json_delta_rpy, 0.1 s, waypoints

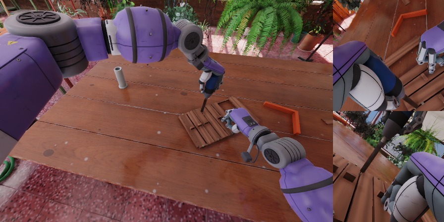R 550 -147 27, 48 27 -84, 73 42 54, 0, tips 21 44 81, 17 47 124, 7 44 74, -10 40 66. L 592 -52 144, -1 -2 -100, -50 86 -1, 25, tips 15 -26 124, 21 -69 125, 3 -64 123, -12 -64 122. Base. Head 13 50. Camera 181 17 476, 63 14 -77, 22 -97 0

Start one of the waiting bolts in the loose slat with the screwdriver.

{"right": {"position": {"x": 0.6, "y": -0.1, "z": -1.0}, "thumb": {"thumb_x": 0.0, "thumb_y": 0.1, "thumb_z": 0.0}, "index": {"index_x": 0.0, "index_y": 1.3, "index_z": 0.7}, "middle": {"middle_x": 0.0, "middle_y": 0.0, "middle_z": -0.8}, "ring": {"ring_x": 0.0, "ring_y": 0.0, "ring_z": 0.1}}, "left": {"position": {"x": 1.3, "y": 1.2, "z": 6.9}, "rotation": {"roll": 0.1, "pitch": 0.1, "yaw": 0.0}, "grip": 0.11, "thumb": {"thumb_x": 3.3, "thumb_y": -29.9, "thumb_z": -11.0}, "index": {"index_x": -0.6, "index_y": 19.7, "index_z": -6.1}, "middle": {"middle_x": 1.0, "middle_y": 4.0, "middle_z": -1.0}, "ring": {"ring_x": 0.0, "ring_y": 0.1, "ring_z": 0.0}}, "base": {"forward": 0.0, "left": 0.3, "turn_left": 0.0}, "head": {"pan": -0.2, "tilt": 0.0}}
